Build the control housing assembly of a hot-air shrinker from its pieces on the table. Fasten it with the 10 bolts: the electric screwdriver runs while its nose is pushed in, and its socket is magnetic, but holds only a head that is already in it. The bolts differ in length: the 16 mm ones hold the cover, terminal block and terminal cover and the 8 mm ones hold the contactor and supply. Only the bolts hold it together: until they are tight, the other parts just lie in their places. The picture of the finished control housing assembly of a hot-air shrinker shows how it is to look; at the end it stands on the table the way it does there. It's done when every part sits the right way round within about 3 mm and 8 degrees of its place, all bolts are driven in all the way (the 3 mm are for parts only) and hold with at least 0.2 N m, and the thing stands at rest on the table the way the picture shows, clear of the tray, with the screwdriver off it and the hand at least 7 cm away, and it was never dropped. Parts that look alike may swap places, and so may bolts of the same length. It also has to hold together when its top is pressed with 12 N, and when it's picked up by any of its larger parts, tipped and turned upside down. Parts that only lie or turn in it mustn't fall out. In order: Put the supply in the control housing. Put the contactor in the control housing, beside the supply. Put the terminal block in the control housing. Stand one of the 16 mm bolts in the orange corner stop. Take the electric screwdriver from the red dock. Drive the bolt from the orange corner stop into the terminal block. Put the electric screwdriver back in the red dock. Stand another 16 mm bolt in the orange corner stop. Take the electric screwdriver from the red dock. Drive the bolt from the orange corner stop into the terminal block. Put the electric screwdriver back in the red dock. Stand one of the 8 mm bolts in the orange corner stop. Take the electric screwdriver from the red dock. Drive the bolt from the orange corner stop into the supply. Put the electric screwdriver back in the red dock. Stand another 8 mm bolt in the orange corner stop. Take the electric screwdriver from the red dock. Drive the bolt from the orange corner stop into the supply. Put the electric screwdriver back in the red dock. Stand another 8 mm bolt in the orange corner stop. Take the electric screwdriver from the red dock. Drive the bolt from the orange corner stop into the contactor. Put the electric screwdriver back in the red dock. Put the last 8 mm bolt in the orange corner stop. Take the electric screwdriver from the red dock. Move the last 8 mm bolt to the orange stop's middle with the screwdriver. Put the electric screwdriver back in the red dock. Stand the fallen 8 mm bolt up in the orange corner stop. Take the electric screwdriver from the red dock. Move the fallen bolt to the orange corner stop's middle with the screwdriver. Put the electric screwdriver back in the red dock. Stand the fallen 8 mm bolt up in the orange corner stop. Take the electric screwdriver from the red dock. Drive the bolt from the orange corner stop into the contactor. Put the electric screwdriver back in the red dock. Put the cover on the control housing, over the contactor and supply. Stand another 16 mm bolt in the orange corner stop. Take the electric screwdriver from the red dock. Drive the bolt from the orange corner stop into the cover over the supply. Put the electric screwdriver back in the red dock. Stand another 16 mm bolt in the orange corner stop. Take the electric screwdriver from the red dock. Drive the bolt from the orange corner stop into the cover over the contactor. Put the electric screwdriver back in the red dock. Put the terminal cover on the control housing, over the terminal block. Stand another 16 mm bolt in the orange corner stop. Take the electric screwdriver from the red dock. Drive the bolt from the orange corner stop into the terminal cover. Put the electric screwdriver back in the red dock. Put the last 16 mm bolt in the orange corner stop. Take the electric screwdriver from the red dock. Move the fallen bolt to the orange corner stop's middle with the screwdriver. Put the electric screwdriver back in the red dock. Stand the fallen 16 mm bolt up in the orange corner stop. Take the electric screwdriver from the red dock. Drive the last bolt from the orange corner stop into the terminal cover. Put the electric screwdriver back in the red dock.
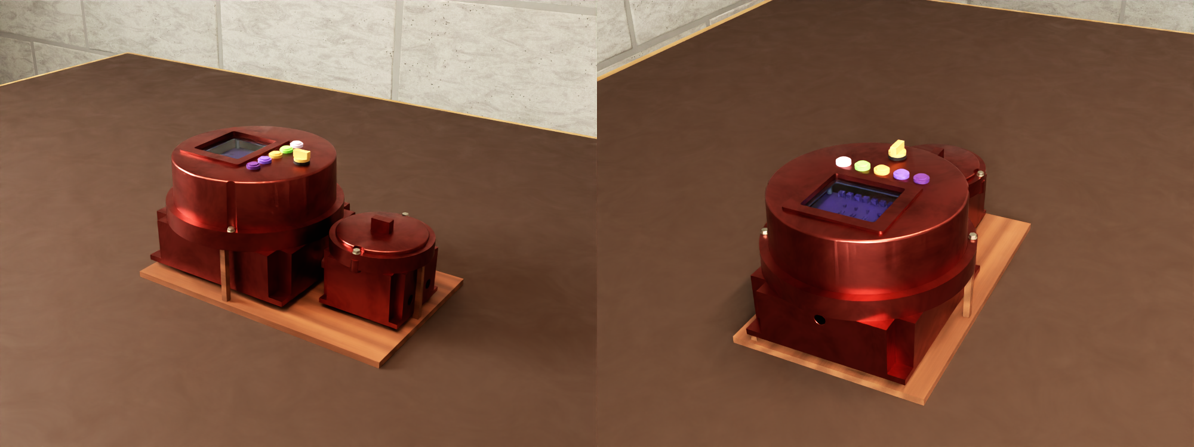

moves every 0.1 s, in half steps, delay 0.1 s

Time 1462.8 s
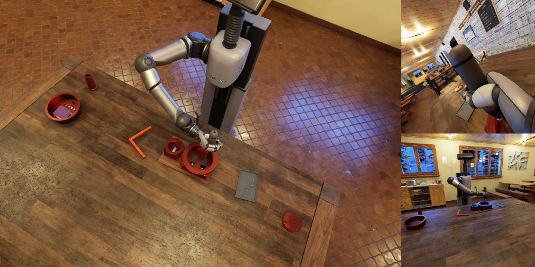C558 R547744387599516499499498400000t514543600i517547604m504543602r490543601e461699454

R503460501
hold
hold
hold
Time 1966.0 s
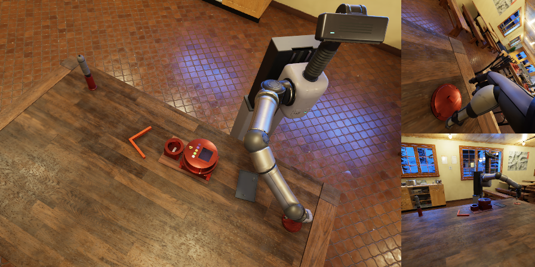C558 R632771313500600500600500503060t512489603i513588604m505537563r492534555e569691360

R502530503t500511496i500488492
R504540502t500512490i500491488
R504538502t501511487i501492489
Rt501512490i501490494
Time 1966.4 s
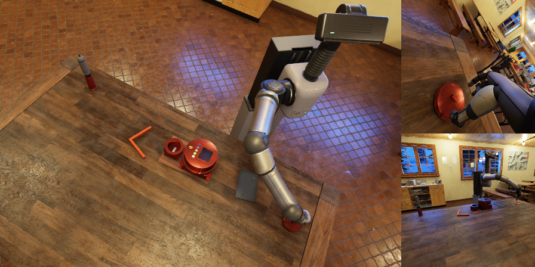C558 R632776313500600500600500503040t513502600i513573597m505537563r492534555e570694359

R501508502t501511494i501490497
Rt500510498i501489500
Rt501510500i501495500
Ri501495500
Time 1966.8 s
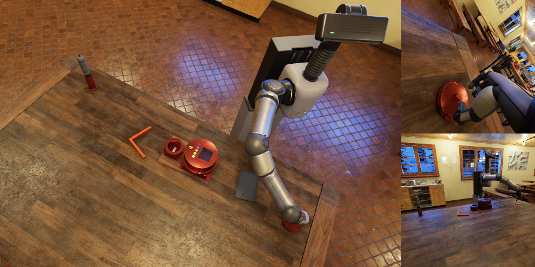C558 R632779313500600500600500503020t514516590i514561592m505537563r492534555e571696359

Rt500500499i501496498m500500499
Rt500505497i502489495m500500497r500500498
Rt501513493i503483491
Rt502515494m500500497r500500497
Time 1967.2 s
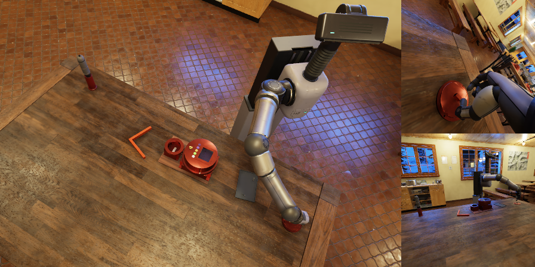C558 R632779313500600500600500503011t514522590i515553590m505537562r492534555e571696359

Rt500495502i498508504m500499500r500500499
Rt499492503i497513507m500500502r500500502
Rt499492504
Ri499505502
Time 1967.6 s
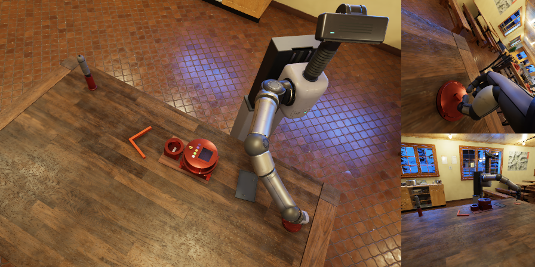C558 R632779313500600500600500503005t515526589i515551590m506536560r492533553e571696359

Rm500500501
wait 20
R503504501
R505512497
R506524494
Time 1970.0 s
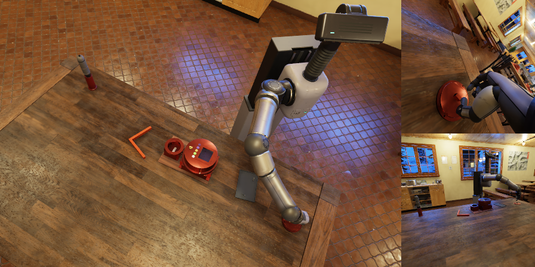C558 R632779313500600500600500503010t514523590i514556592m506536562r492534555e571696359

R506534491500498500500
R506538494
R504534500
R503522501
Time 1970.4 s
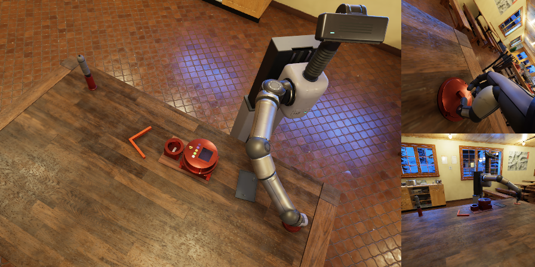C558 R633785312500600500600500503010t514523590i514556592m506536562r492534555e573701358

R501510502
hold
hold
hold
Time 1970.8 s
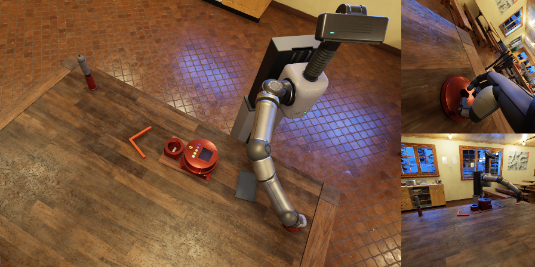C558 R633788312500600500600500503010t514523590i514556592m506536562r492534555e574703358

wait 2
R501500502
R502502503
R502504503
R504504502
R504506502
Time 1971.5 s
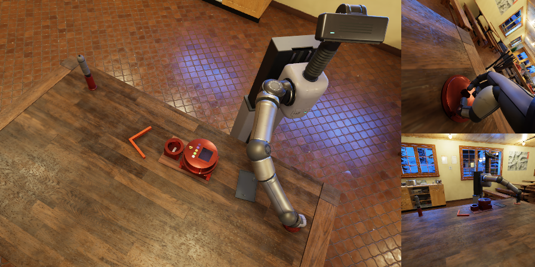C558 R633789312500600500600500504010t514523590i514556592m506536562r492534555e574703358

hold
R501504502
R501498502
hold
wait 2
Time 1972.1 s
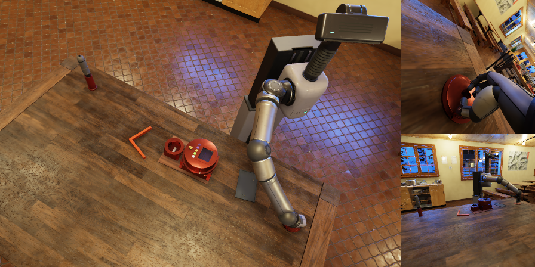C558 R634789312500600500600500504010t514523590i514556591m506536562r492534555e575704358

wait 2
Ri500500501
hold
Ri500499500
R501500502t500502500i500498500
Ri500497499
Rt501505498i501495498m500500498r500500498
R501500502t501506497i501494497m500500497
Rt501506498i501495498r500500497
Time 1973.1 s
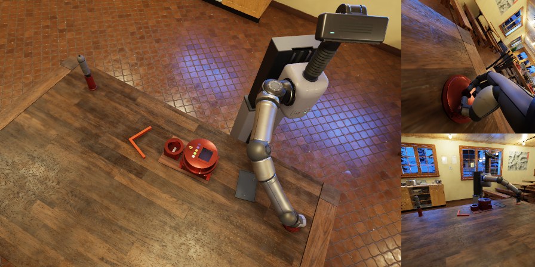C558 R634789312500600500600500504005t515527589i515552590m506536561r492534554e575704358

R501500502t501505499i501496499m500500497
Rt500502500i500498500m500500497r500500498
R501500502t500502500i500498500r500500498
Rm500500497r500500498
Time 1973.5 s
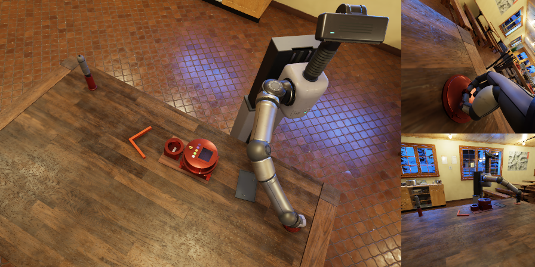C558 R634790312500600500600500504000t515531588i516549590m506537557r492534552e575704358

Rt500502500i500497500r500500498
Rm500500498r500500498
Rm500501498r500501498
Rt500503500
Rt500505499i501495498r500501499
Rr500501499
Rt501505498m500500499
Rt501506497i501494497r500501499
hold
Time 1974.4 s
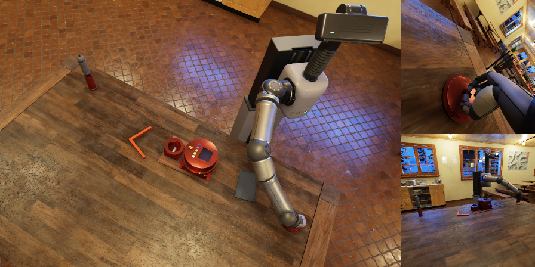C558 R634790312500600500600500504000t515531589i515548591m506538553r492536547e575704358

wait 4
Re511488495
hold
hold
R501498502
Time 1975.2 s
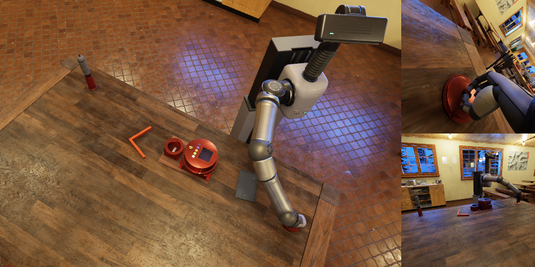C558 R634790312500600500600500504000t515531589i515548591m506537553r492536547e576703357

R501490502
R503480501
R503470501i501493497
R501464502
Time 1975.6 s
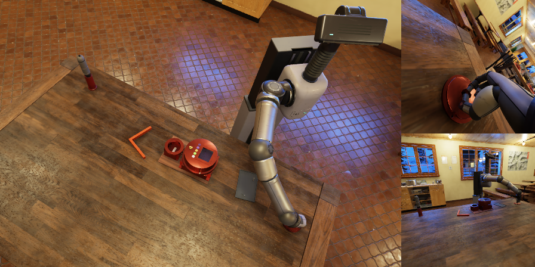C558 R634789312500600500600500504000t515531589i515548591m506537553r492536547e576702357

R501466502
R501472502
hold
hold
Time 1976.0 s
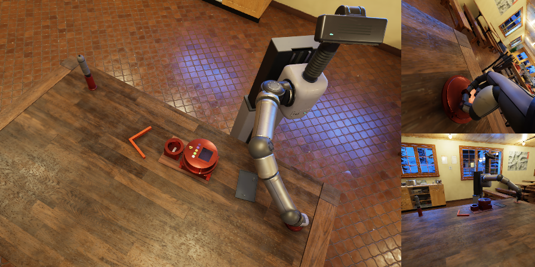C558 R634783312500600500600500504000t515531590i515548591m506537553r492536547e575698358

hold
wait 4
Rt500506497
hold
hold
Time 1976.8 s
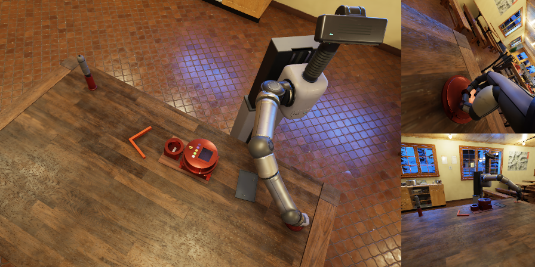C558 R634782312500600500600500504000t515531590i515548591m506537553r492536547e575697358

hold
R501496502
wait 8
Ri501493496
hold
hold
hold
Rt501506498
hold
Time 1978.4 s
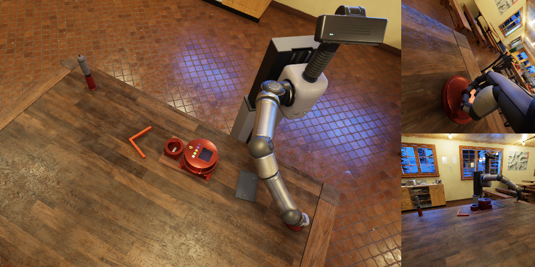C558 R634782312500600500600500504000t515531590i515548591m506537553r492536547e575697358

hold
Rt501506497
hold
R497494507500500504500
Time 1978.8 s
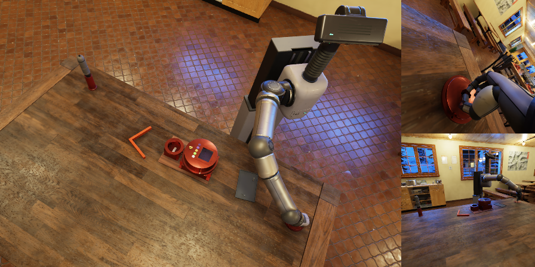C558 R634782312500600500600500504000t515531590i515548591m506537553r492536547e575697358

R490488511500500512500
R482480516499500522500
R474474519499502529500
R468470524501502535500
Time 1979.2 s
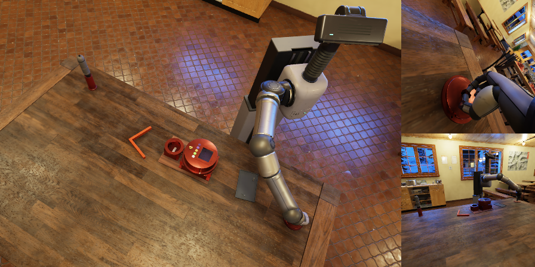C558 R632781313494600500600506504000t515531590i515548591m506537553r492536547e575693358

R463466528502502541500
R460464530501500544500
R460462530501500544500
R459462528501502544500
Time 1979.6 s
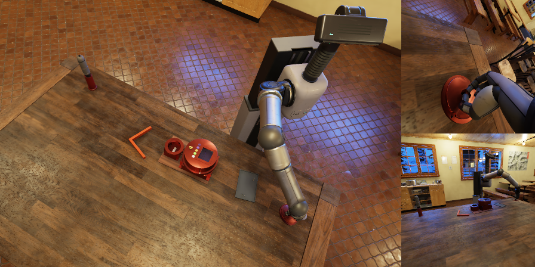C558 R625775318471596501596529503000t515531590i515548591m506537553r492536547e581680359

R460462527501502547500
R460462527501502547500
R460462530500502545500
R458464531501502544500
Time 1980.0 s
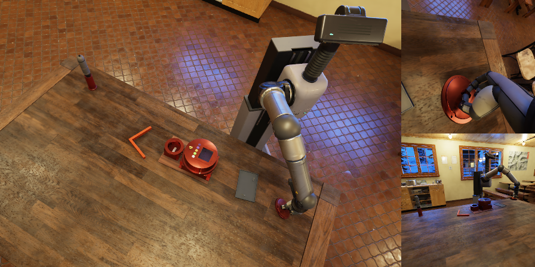C558 R616769323446584503584554502000t515531590i515548591m506537553r492536547e590669363

R456466532501502544500
R458468531501500544500
R458470531501500544500
R458470531502502546500
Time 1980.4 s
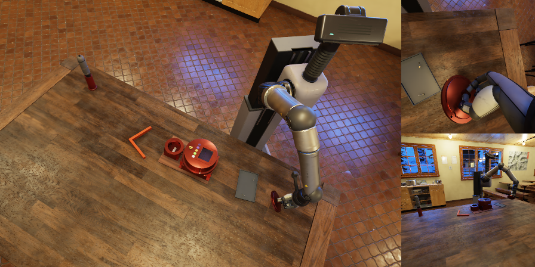C558 R608762328426567504567574502000t515531590i515548591m506537553r492536547e600662367

R458468531501502544500
R458466531501502544500
R457466529500502545500
R456468527500502545500
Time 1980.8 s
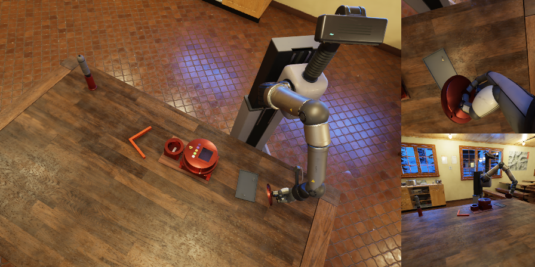C558 R601757333412547506548588503000t515531590i515548591m506537553r492536547e610659371

R458470526501500544500
R457470529501500544500e541508512
R456470532501502544500e530510507
R453470531501502544500e520510502
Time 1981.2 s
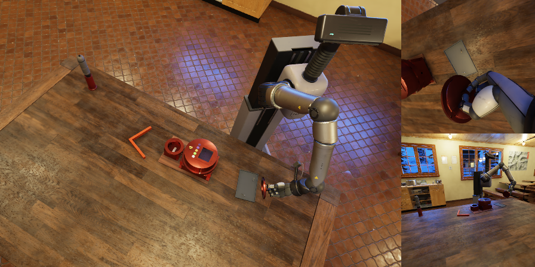C558 R592750339402518507519598504000t515531590i515548591m506537553r492536547e619659374

R454470528501502544500e511512495
R459472525501502539500e504512491
R466476521501500535500e498512489
R474482519500500526500e495508492
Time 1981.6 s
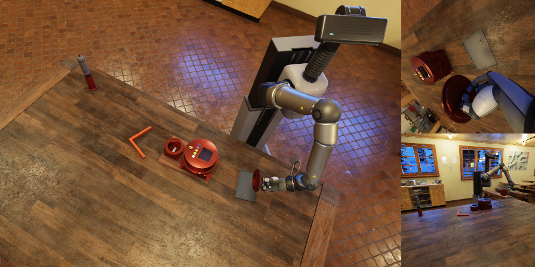C558 R583744344401492508492600505000t515531590i515548591m506537553r492536547e622661373

R481486514500500519500
hold
Re498502497
R501498502499500503500
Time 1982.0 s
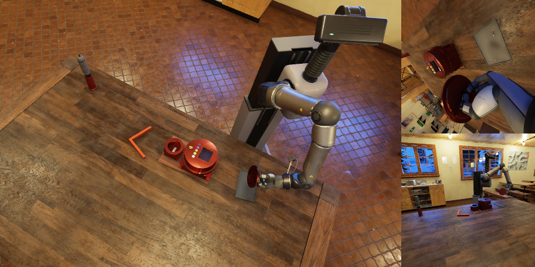C558 R579741346403479508479598505000t515531590i515548591m506537553r492536547e622662372

hold
hold
hold
hold
hold
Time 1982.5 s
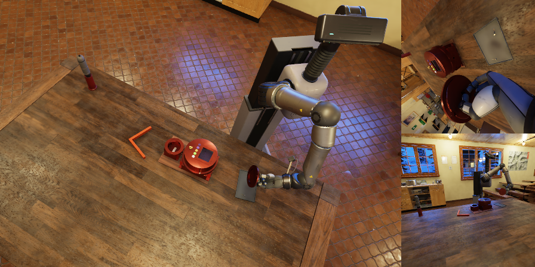C558 R579741346403478508478597505000t515531590i515548591m506537553r492536547e621662372

hold
hold
hold
hold
hold
hold
hold
hold
hold
hold
hold
Rt500506497
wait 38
R498494504501502497500
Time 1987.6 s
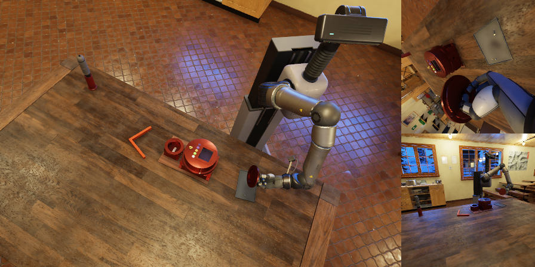C558 R579741346403478508478597505000t515531590i515548591m506537553r492536547e621662372

R493488507500506496500
R485476509499510491500
R475460513498516485500
R467450518496522479500
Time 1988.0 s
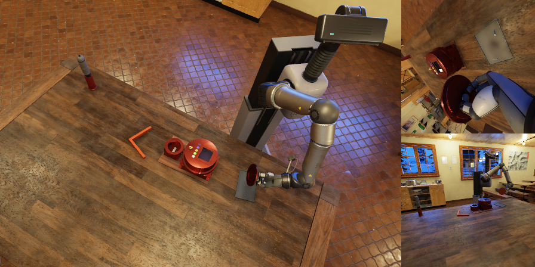C558 R578739347402481512482598506000t515531590i515548591m506537553r492536547e619660373

R457444522494528475500
R454444524493530474500
R452446525493532474500
R452452525492532472500
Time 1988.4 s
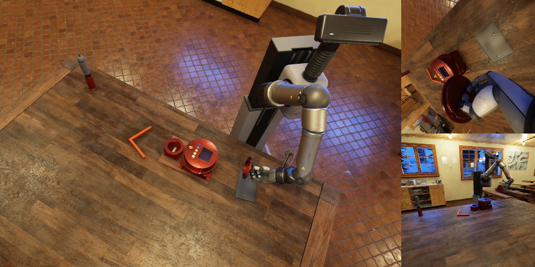C558 R570730352404497529498600504000t515531590i515548591m506537553r492536547e607650378

R450460526490532473500e411464543
R450466526489532474500
R450472526489532474500
R450478526487532475500
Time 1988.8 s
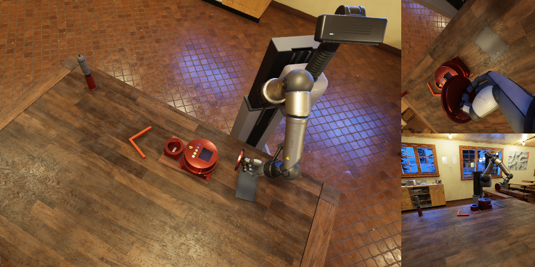C558 R561723357413516547515599496000t515531590i515548591m506537553r492536547e592643387

R450484526485532476500
R450488526484530477500
R450490526482530478500e452492544
R450494526482532478500e467492542
